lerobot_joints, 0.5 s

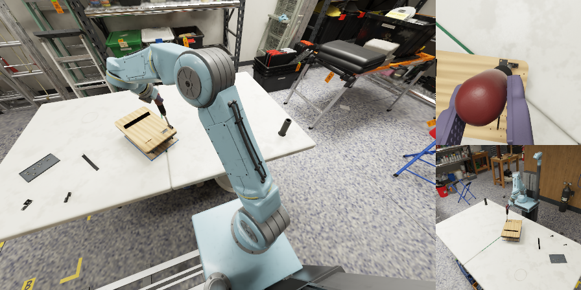R joints -17 32 22 79 -72 82 -110, 623 212 296, 42 -36 -83, -66 -75 0, 34. Torso joints 453. Base. Camera 11 159 674, 59 -21 -78, -34 -94 0
{"j1.pos": -16.8, "j2.pos": 32.4, "j3.pos": 21.9, "j4.pos": 79.2, "j5.pos": -71.7, "j6.pos": 81.9, "j7.pos": -109.5, "grip.pos": 47, "t1.pos": 452.8, "forward.pos": 0.0, "left.pos": 0.0, "turn_left.pos": 0.0}

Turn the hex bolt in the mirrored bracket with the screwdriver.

{"j1.pos": -16.5, "j2.pos": 32.3, "j3.pos": 22.4, "j4.pos": 79.4, "j5.pos": -70.9, "j6.pos": 81.6, "j7.pos": -109.6, "grip.pos": 34, "t1.pos": 452.7, "forward.pos": 0.0, "left.pos": 0.0, "turn_left.pos": 0.0}
